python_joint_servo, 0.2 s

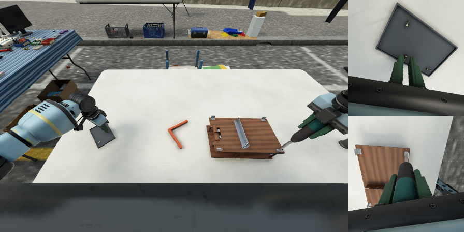R joints 98 86 -76 114 -90 93 -77, 378 -467 249, 0 -1 -100, -96 -27 1, 33. L joints 68 49 -60 80 66 -82 -6, 517 379 40, 0 0 -100, 52 86 0, 11. Torso joints 466. Base. Camera 150 0 618, 62 0 -78, 0 -100 0
right.servo_j([1.704, 1.503, -1.331, 1.994, -1.569, 1.626, -1.349])
right.gripper.move(0.033)
left.servo_j([1.185, 0.857, -1.056, 1.396, 1.144, -1.436, -0.098])
left.gripper.move(0.011)
torso.move(0.466)
base.move(0.000, 0.000, 0.000)

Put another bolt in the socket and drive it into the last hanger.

right.servo_j([1.702, 1.501, -1.332, 1.995, -1.571, 1.624, -1.346])
right.gripper.move(0.000)
